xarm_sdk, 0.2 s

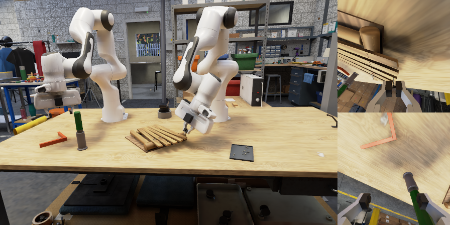R 521 -441 179, 1 0 -100, -56 83 0, 80. L 500 171 83, 6 -47 -88, 59 73 -34, 6. Camera 1460 198 436, -96 -11 -26, -10 99 -4
right.set_servo_cartesian([521.0, -440.9, 178.7, -179.8, 0.3, -145.7])
right.set_gripper_position(846)
left.set_servo_cartesian([500.2, 171.3, 83.3, -158.7, 18.8, 148.3])
left.set_gripper_position(64)

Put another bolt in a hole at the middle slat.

right.set_servo_cartesian([521.0, -440.8, 178.7, -180.0, 0.5, -145.7])
left.set_servo_cartesian([499.7, 150.5, 85.2, -161.4, 22.7, 132.8])
left.set_gripper_position(0)
